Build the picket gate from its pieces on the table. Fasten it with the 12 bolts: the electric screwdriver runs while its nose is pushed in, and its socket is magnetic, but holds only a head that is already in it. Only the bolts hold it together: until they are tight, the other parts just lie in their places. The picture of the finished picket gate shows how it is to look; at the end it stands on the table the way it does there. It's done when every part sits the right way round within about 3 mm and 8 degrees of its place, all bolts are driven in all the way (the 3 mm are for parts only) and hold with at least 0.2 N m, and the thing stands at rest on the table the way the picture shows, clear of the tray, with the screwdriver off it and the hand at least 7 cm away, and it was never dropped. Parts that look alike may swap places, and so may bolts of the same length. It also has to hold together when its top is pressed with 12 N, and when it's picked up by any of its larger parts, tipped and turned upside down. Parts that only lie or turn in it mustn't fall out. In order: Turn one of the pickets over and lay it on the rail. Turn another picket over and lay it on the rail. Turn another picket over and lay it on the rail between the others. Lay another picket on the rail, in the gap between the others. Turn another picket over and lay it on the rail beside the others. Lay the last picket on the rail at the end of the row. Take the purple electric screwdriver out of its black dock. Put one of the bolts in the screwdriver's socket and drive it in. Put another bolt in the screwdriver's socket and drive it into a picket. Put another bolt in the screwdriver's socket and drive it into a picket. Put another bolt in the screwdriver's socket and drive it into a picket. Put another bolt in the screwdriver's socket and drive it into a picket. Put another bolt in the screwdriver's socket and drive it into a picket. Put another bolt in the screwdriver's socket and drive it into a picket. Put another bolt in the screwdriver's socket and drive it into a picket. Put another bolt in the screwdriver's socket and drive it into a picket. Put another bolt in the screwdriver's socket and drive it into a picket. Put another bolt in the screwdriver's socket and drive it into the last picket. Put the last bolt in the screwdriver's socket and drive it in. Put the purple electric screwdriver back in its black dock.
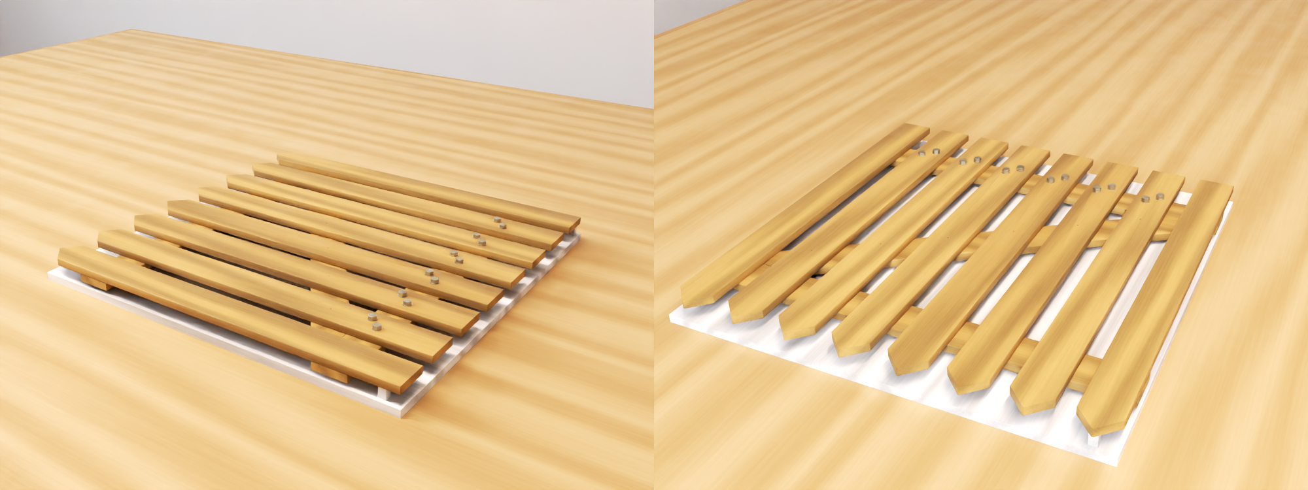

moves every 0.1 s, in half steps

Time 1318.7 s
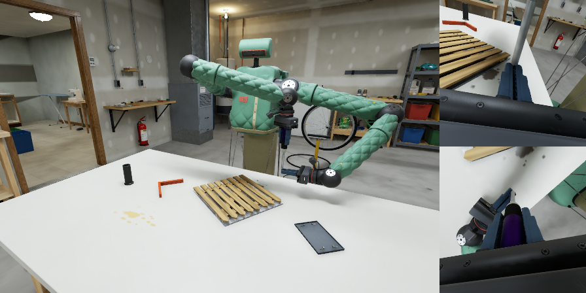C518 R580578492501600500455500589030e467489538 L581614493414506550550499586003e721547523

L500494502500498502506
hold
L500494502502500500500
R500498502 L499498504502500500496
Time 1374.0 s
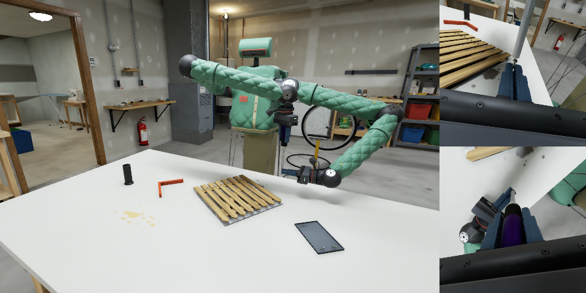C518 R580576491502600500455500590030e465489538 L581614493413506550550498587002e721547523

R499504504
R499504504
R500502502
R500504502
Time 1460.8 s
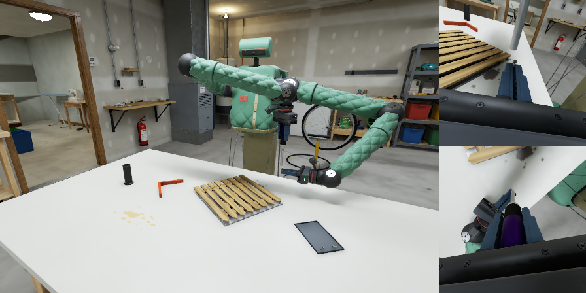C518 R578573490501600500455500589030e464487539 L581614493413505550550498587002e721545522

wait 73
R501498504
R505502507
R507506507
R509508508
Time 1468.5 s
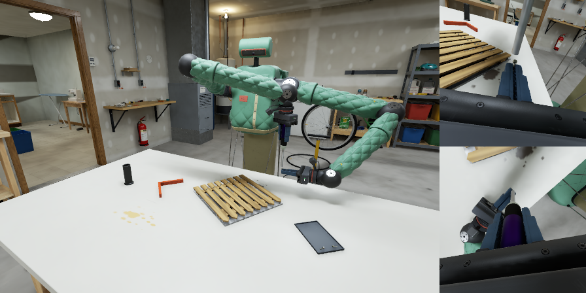C518 R579575491501600500455500589030e465487539 L581614493413505550550498587002e721545522

R507508505
R503508505
R499506504
R499504504
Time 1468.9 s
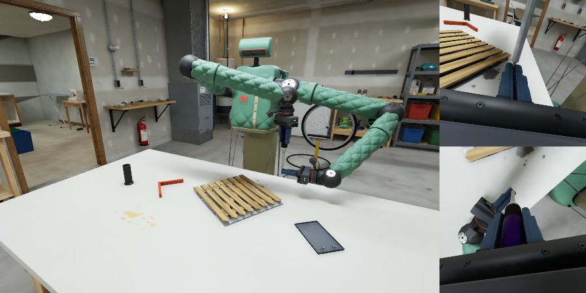C518 R580577491501600500455500589030e466489538 L581614493413505550550498587002e721545522

R500504502
R500506502
R500508502
R499508504
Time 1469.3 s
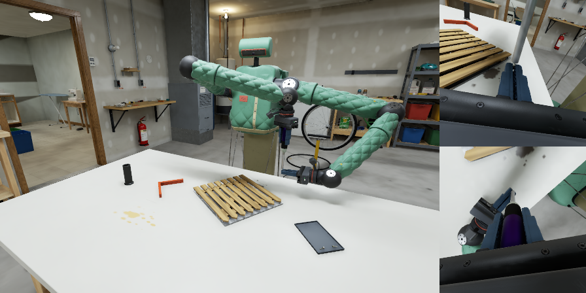C518 R580578491501600501455500589030e466490538 L581614493413506549549498587002e721545522

hold
hold
R499502504
hold
hold
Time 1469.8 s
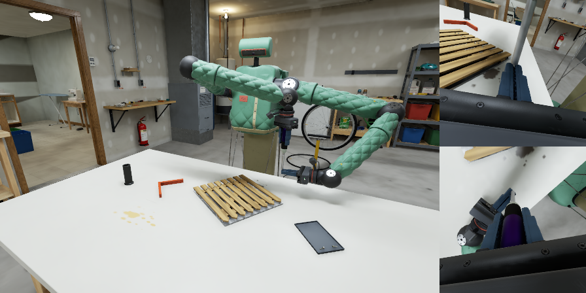C518 R580579491501600501455500589030e466490538 L581614493413506550550498587002e721545522

hold
hold
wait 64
L499494504500500502514
L499494504500500502507
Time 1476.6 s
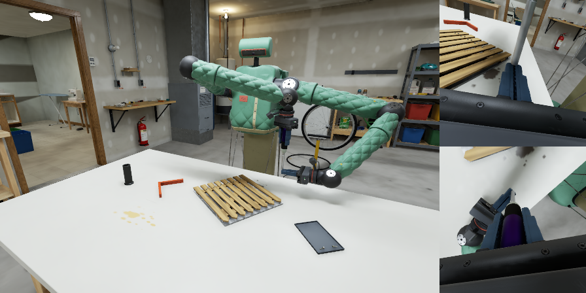C518 R580579491501600501455500589030e466490538 L581614493413506550550499587002e721545522

hold
hold
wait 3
R500496502
R499492504
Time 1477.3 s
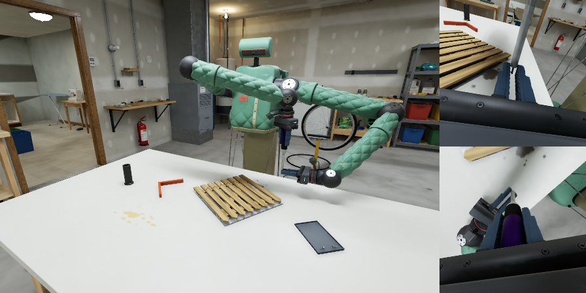C518 R580579491501600501455500589030e466490537 L581614493413505550550499587010e721545522

R499484504 L502496500
R499474504 L504498499
R495466503 L511498494500500498500
R489464504 L517494485499500496500
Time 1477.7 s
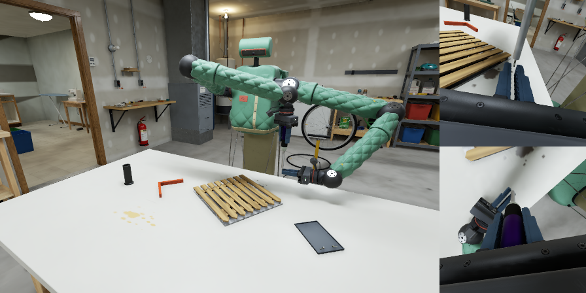C518 R580576491501600500455500589030e466488538 L582614492413505550550498587007e721544522

R470468507 L520492467498498487500
R450474508 L519490450496498479500
R427486512e447498523 L516488430496498467500
R412496515 L513486413493496458500
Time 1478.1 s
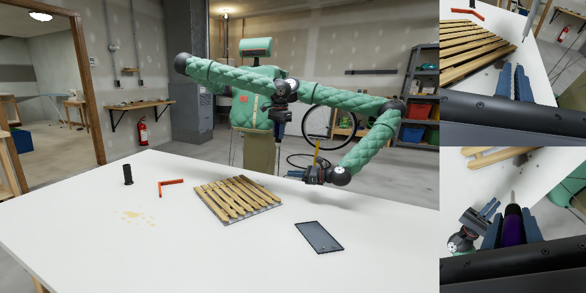C518 R573571492501600500455500589030e457485543 L586613483414516549549495587007e722541522

R402504515 L511486402492494454500
R400512515 L512488398492494452500e471498467
R402520515 L512494397490492452500
R400526515 L515498391488490451500
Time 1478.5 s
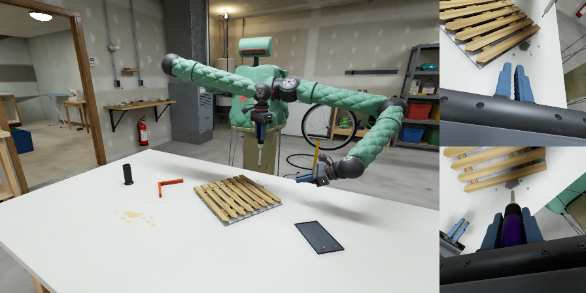C518 R549574495502600500455501589030e439486551 L589611459425550543540483590007e718539516

R404534516500500500500 L516506395490488452500
R406536514e439530538 L514508395488488451503
R410542515 L515512393486488451500
R420544515 L516516395486486453500e435512440
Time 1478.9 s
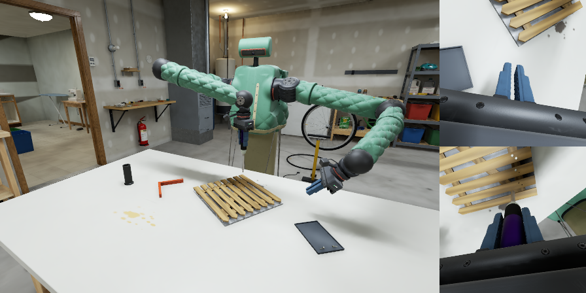C518 R530583498502600500455501589030e424491561 L592613436444576532525479594008e709541508

R437542511e466532520 L517520393484484453500
R460534509 L518524396484484454500
R479526506 L519528394482484454500
R491518505 L520534396482484454500
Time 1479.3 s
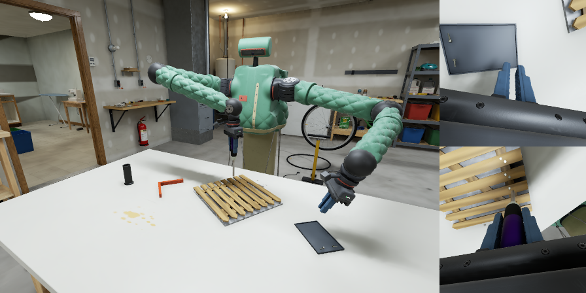C518 R520592499502600500455500589030e418496565 L596619412470594517506484599010e696541496

R497504504 L517534405481484458500
R499498504 L514536417482486462500
L511534437485490471500
L507532459487492480500
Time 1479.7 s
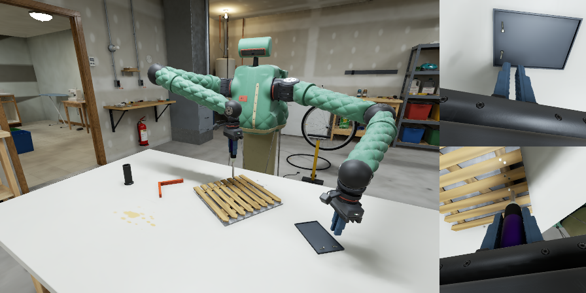C518 R519593499502600500455500589030e418497565 L599627394494600504493496600010e682543488

L506528479492496488500
L501518494
L502508502498500498500
hold
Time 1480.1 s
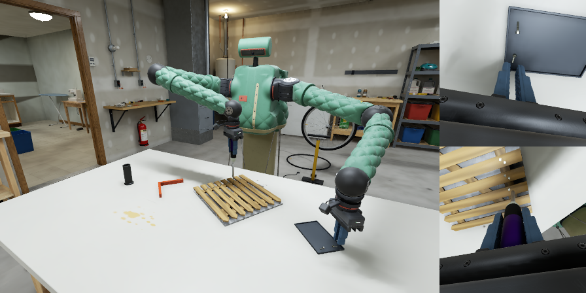C518 R519593499502600500455500589030e418497565 L600631390499600501491499600010e679545486

hold
hold
hold
hold
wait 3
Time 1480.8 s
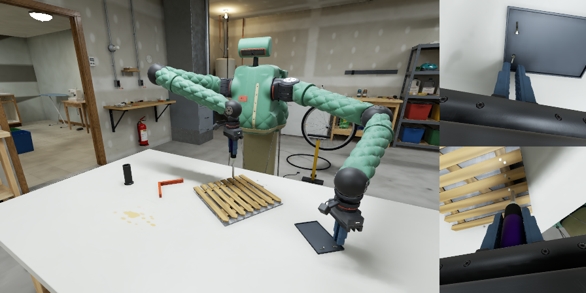C518 R519593499502600500455500589030e418497565 L600632390500600500491500600010e679545486

hold
hold
hold
hold
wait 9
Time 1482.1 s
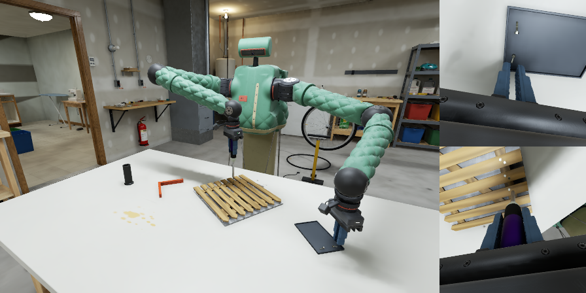C518 R519593499502600500455500589030e418497565 L600632390500600500491500600010e679545486

hold
hold
hold
hold
hold
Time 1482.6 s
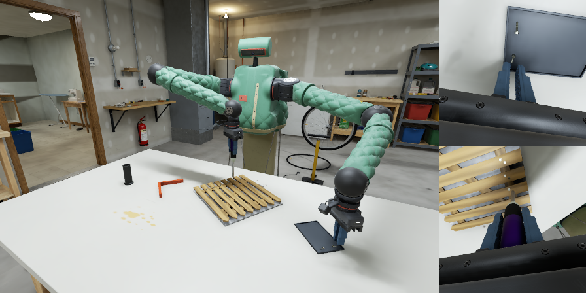C518 R519593499502600500455500589030e418497565 L600632391500600500491500600010e679545486

hold
hold
hold
hold
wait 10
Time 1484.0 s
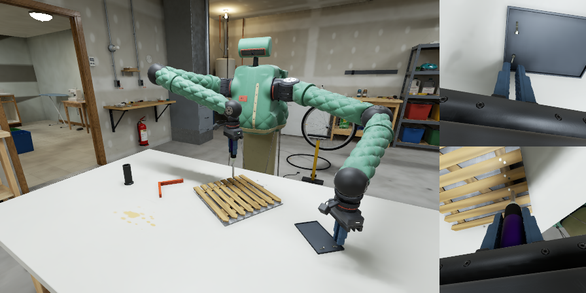C518 R519593499502600500455500589030e418497565 L600632391500600500491500600010e679545486

hold
hold
hold
hold
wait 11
